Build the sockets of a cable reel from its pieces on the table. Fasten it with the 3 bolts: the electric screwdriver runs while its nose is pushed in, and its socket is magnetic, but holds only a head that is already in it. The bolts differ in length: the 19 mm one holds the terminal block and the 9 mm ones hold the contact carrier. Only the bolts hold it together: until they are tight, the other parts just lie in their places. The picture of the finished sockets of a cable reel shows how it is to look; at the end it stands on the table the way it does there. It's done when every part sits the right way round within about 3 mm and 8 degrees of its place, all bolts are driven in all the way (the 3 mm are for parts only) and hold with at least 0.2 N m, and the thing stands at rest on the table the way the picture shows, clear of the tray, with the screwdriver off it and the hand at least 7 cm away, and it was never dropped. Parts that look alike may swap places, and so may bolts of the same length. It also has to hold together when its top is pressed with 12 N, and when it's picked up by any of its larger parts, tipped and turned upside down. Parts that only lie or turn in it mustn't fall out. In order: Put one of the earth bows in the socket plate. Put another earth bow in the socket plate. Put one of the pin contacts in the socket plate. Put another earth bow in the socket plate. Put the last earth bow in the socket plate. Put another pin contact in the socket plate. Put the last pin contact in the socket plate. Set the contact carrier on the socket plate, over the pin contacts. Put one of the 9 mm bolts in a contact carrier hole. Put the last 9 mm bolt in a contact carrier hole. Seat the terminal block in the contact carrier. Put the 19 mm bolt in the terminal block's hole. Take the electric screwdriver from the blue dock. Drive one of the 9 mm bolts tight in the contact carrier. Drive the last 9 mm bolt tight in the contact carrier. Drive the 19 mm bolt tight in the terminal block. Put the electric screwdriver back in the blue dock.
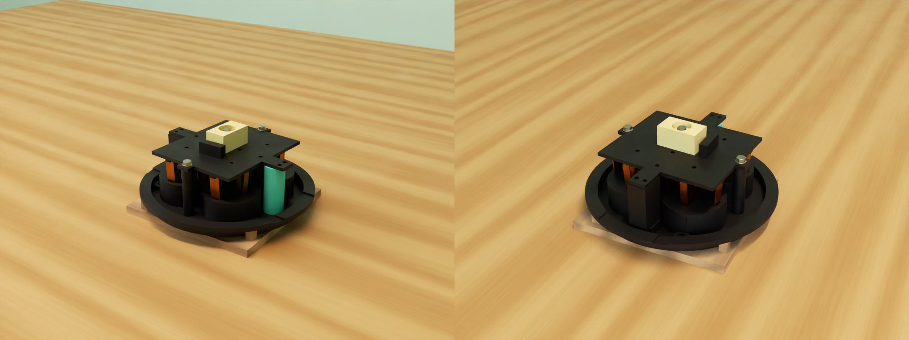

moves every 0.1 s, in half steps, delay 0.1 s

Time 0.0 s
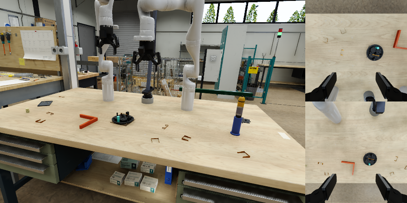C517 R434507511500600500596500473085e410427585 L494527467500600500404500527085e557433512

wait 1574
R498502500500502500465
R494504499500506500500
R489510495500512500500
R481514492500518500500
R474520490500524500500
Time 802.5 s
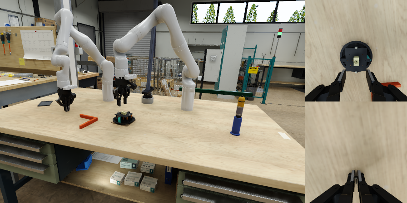C517 R360599516500600500452500412006e353452555 L460574481500600500452500412057e516448511

R505454497499500498500 L548484489500502500500
R524444487496496493500 L568480483
R553450477492490482500 L586476483
R578462467489486475500 L597476482500502500500e565464511
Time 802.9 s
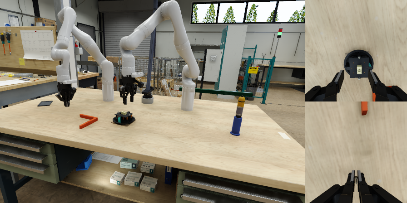C517 R363589515503600498454500411006e355447563 L472571479500600500451500413056e524444511

R587474461488484471500 L595472479
R594480459489484469500 L593472479502502500500
R594482459489484469500e441544505 L595470479
R594484459489484469500 L596472484500502498500
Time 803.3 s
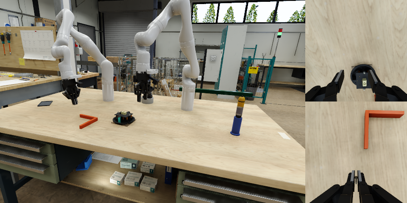C517 R381584507523597491464500407006e349450568 L492565474499600500450500414056e538437513

R594484459489482467500 L597470482500502498500
R594484459491482467500 L597472480500502498500
R594484460491484467500 L597474480
R592482460493484468500 L597476482500502500500
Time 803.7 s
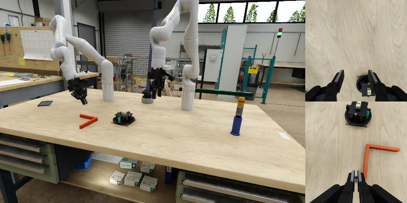C517 R400580498545589489476500403006e338461565 L512559471500600500448500414056e551432518

R589482461493484468500 L597474480500502500500
R589480461495484468500 L597472480500502498500
R589480461496484466500 L599472480500502498500
R590478460496482466500 L597472480
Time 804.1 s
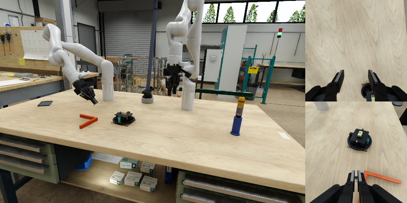C517 R419576490565576492488500401006e329476555 L532553466500600500447500415056e561429524

R589478461497482469500 L595470481500502498500
R585482463499486471500 L595470479
R575490468500488473500 L597472480502502500500
R553508477501490480500 L599474480500502500500
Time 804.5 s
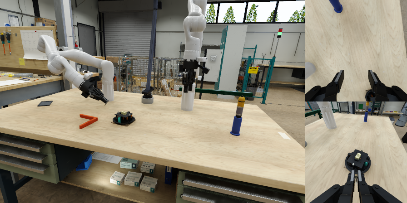C517 R437572482580560500500500400006e326495541 L553547462500600500446500416056e567428529

R529526488 L599476480
R512532495499500496500 L599478482500502498500
R502526499 L598480478
R498516500 L598486478502502499500
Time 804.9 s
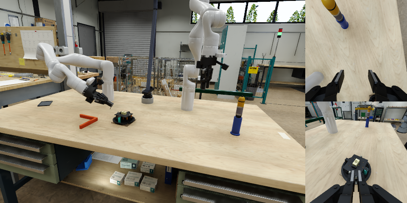C517 R443577480584554503503500400006e326507533 L573542458500600500444500417056e570428530

L601490474
L600496476500502500500e509508461
L600500478
L595504479500502498500
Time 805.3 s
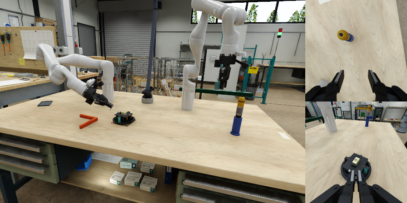C517 R443578480584554502503500400006e326509533 L594540453499600501443500418056e572429523

L587504481
L572506484500502500500
L558504489
L539504493
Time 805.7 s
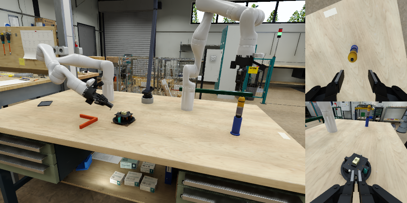C517 R443578480584554502503500400006e326509533 L611541450499600501442500419056e577431515

L526502496
L513502497
hold
hold
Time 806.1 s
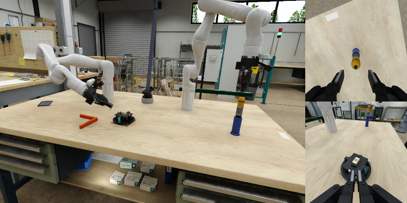C517 R443578480584554502503500400006e326509533 L616542449499600501442500419056e579432512

hold
hold
L500498500
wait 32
R502500500
R510500500
R524500502500500498500
